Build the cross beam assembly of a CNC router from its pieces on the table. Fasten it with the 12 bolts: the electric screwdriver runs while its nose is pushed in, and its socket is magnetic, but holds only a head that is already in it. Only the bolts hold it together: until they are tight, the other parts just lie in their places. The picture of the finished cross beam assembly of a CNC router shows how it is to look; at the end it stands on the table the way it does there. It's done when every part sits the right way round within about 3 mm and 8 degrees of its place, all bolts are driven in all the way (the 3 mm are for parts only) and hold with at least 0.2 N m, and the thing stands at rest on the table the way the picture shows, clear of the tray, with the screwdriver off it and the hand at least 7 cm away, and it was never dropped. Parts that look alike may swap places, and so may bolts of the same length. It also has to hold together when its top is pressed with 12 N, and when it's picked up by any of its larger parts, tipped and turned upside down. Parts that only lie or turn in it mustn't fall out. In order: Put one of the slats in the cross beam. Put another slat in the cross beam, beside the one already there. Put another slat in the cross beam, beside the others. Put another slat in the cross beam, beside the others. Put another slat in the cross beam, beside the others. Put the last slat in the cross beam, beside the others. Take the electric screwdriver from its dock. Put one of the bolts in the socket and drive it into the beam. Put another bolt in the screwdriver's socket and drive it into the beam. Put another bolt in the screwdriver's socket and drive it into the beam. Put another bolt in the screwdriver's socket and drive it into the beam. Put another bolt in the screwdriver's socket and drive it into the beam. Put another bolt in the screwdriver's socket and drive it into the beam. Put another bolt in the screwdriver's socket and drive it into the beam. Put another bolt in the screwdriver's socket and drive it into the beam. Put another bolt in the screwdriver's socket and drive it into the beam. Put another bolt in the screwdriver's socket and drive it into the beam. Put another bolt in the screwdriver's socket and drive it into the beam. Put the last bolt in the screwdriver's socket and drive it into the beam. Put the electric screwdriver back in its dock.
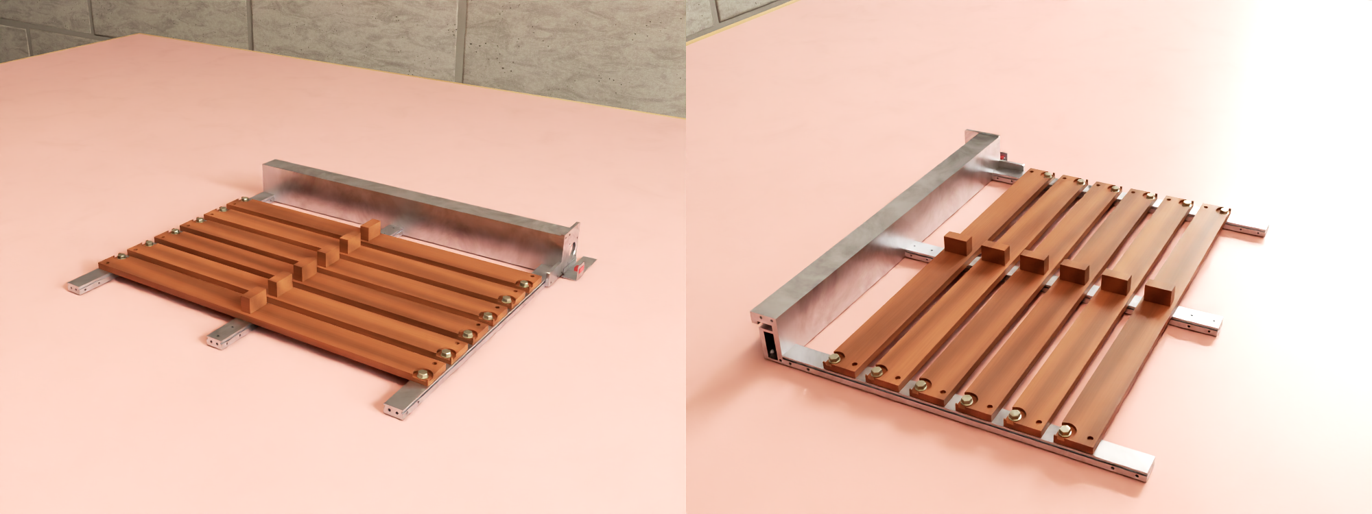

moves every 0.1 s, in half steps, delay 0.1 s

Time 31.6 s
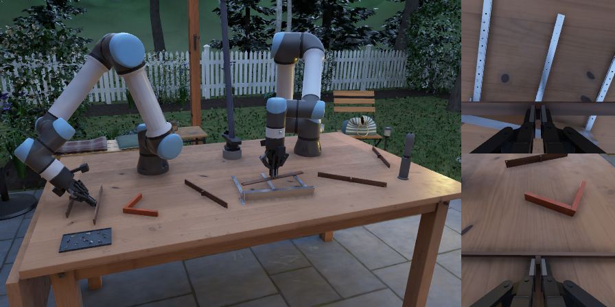C519 R373651539562577517527500404006 L547637579501600500592499539007

L506526481500528500500
L501522490498514499500
L501516496
L500510500
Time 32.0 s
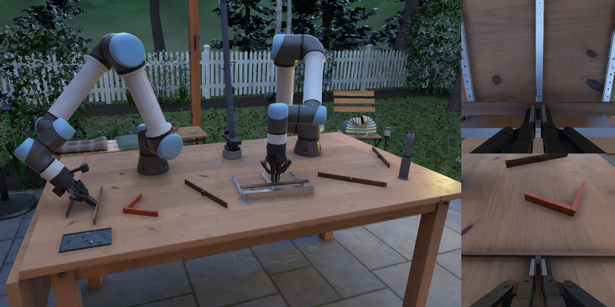C519 R373651539562576517527500404006 L548642576501600500598499521007

L500506500
hold
hold
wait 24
L502502501499500502500
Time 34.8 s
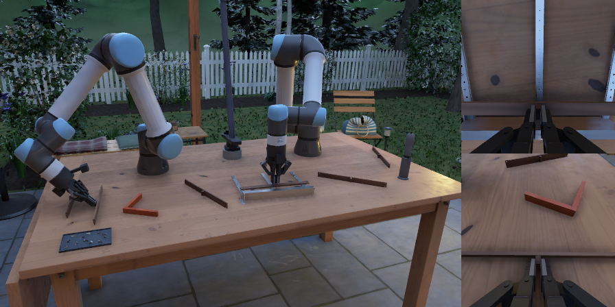C519 R373651539562576517527500404006 L548643576501600500598499521007

L503506503
L503508503499502502500
L501508502499502502500
L499508502
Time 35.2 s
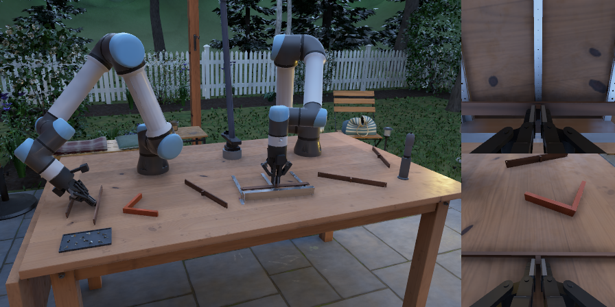C519 R373651539562576517527500404006 L548644576500600500598500520007

L500510500
L500512500
L500512500
L500508500
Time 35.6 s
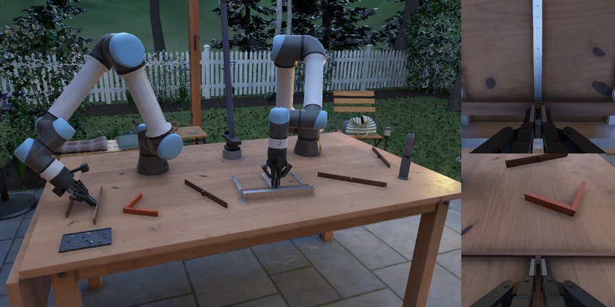C519 R373651539562576517527500404006 L548646576499600500598501520007

L500504500
L500504500
L498506499
hold
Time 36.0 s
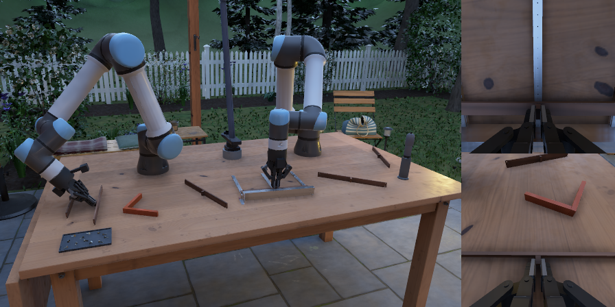C519 R373651539562576517527500404006 L548648576499600500598501520007

L500502500
L500502500
L500504500
L500504500
L500500500
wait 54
L500500500500500500519
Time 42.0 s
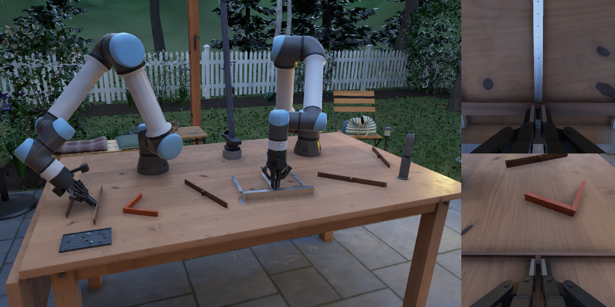C519 R373651539562576517527500404006 L548648576499600500598501520007

hold
hold
R500498500
hold
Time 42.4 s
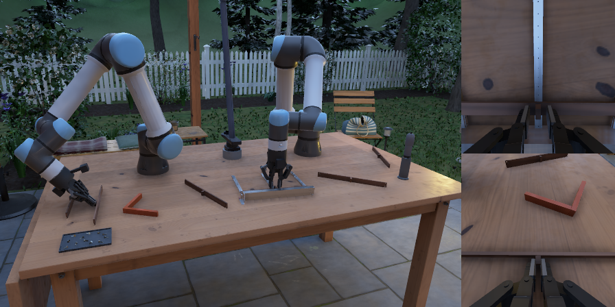C519 R373651539562576517527500404006 L548648576500600500598501521026

R500492500
R500486500
R502472501
R507464504499498502500
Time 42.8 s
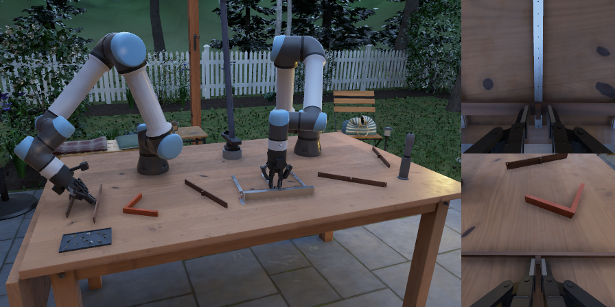C519 R373648539562577517527500404006 L548648576500600500598501520026

R521458506498494506500
R538460511498490508500 L500498500
R562468518496486513500 L500492500
R579474523493480519500 L502486501
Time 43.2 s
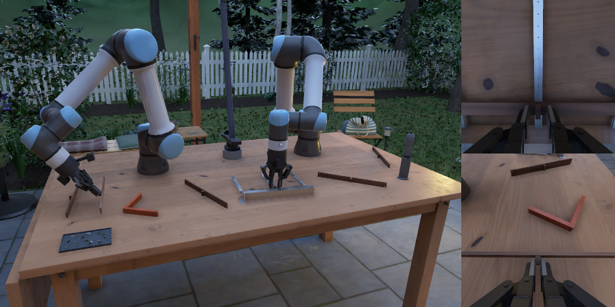C519 R379640541557580519532499405006 L548648576500600500598501520026

R592480528491476523500 L502476501500496500500
R599482531489476524500 L503466503502492501500
R601484531487474523500 L510464503502480501500
R602484529485474523500 L519468506504466501500
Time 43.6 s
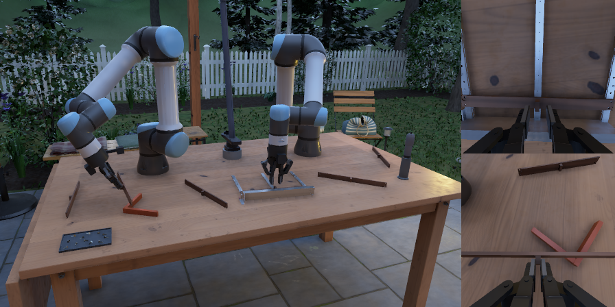C519 R400636548539589521548500412006 L549642577499600500597501525026

R602486529485474523500 L529478508507446504500
R602490527483474522500 L535488510509430505500
R603490525482474520500 L540496512509420507500
R601490525480476517500 L543498510508414509500
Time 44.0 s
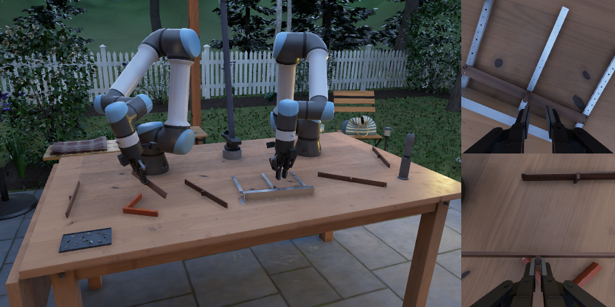C519 R422633554519597516565500424006 L555638579496600503577501564026

R601494525480476517500 L545502511508412509500
R605500524479474517500 L545502511505412510500
R605502524479474515500 L545502511503412511500
R605500526477474514500 L545500511501410511500
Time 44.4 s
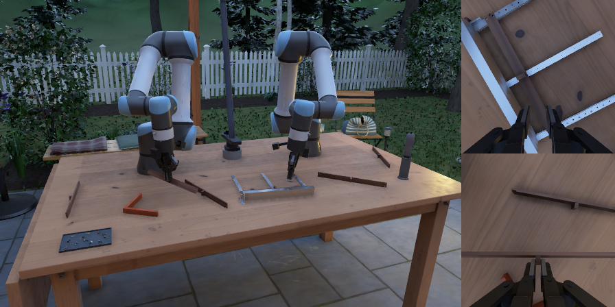C519 R445633559502600504578500438006 L565638581486599502520501598026

R602500527478474512500 L545500511499410510500
R602500527476474512500 L545500509497410510500
R606498528476472510500 L547502509497410510500
R609496527476472510500 L547500511495412509500
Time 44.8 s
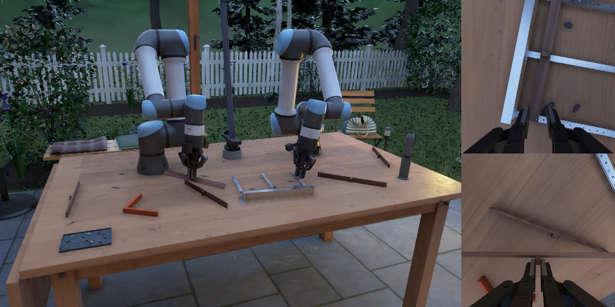C519 R467632566492599486589500454006 L575638583482598489454502589026

R609496525474474509500 L547500511491410508500
R607498525473474507500 L547502511490410505500
R605498526474472505500 L547504509490410505500
R602500527474472505500 L547502509491412504500
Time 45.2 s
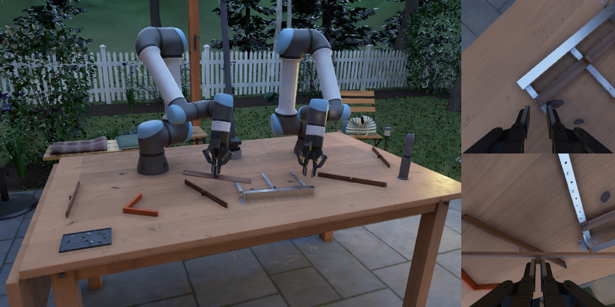C519 R490631572490593465596500473006 L585638586490595472408502540026

R603502525474474503500 L547502509489412501500
R605508526475474501500 L549502510488410499500
R607512525473474501500 L549502512488410497500
R610512523471472500500 L548500514491410495500
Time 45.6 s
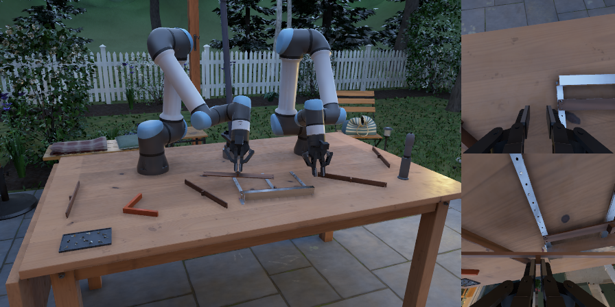C519 R513632578496584447600500492006 L596639588511593464404501474026

R608514523471472498500 L550500514492410491500
R602516523474474497500 L550502514493410490500
R590520522476478497500 L548502514495410490500
R577524520480480496500 L548500514495410488500
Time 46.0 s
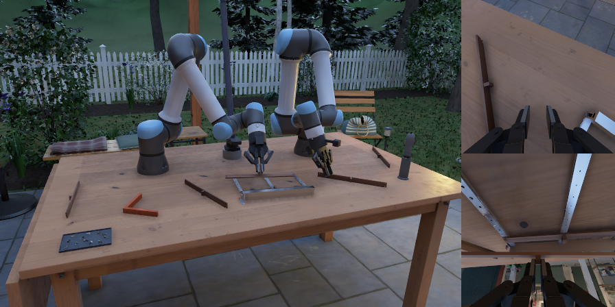C519 R535634583508572431599500511006 L607639591537589473441501419026

R555532512485484496500 L548500516498410487500
R534534504490490497500 L546498515499408487500
R517530499 L546500515503408488500
R507522498498498499500 L546500515505410489500
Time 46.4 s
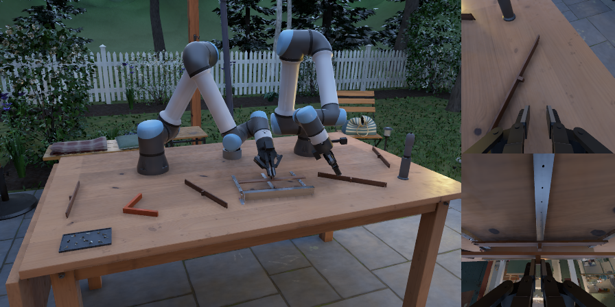C519 R546640586516565426598499521006 L617638594553585502505500400026

L543500517505410489500
R501504498 L543498518507412490500
L541500518509414492500
R501502498 L537504515510420495500
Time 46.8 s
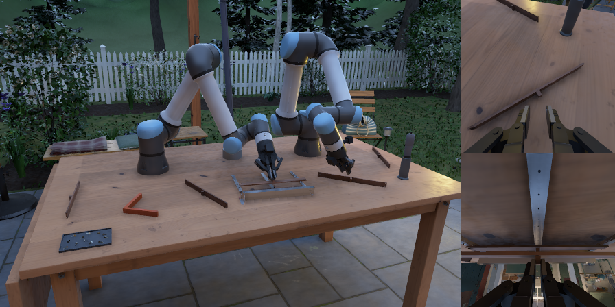C519 R546642586517565426598499521006 L626639598546580538565499424026

L530508511509434496500
L521512508509452498500
L512512503506472500500
L504510501504486499500
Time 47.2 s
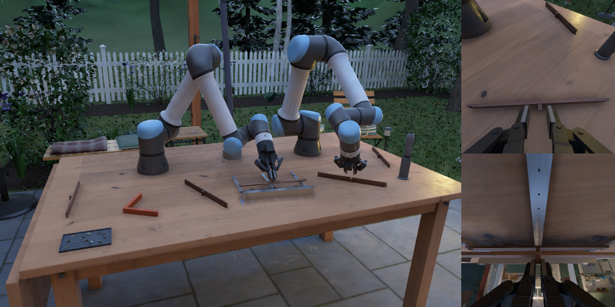C519 R546642586517565426598499521006 L632641600527577558591499459026

L502506501
hold
hold
hold
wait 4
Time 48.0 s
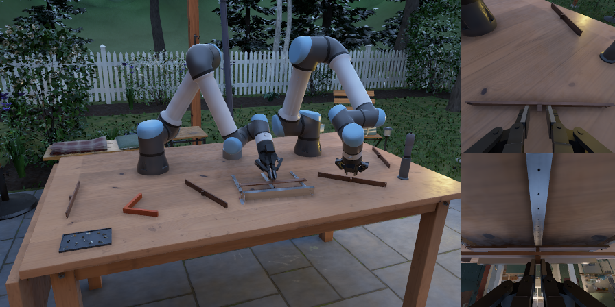C519 R546642586517565426598499521006 L632642600525576560592500462026

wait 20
R500502500
R500506500499500502500
R500508500
R500508500
R500508500
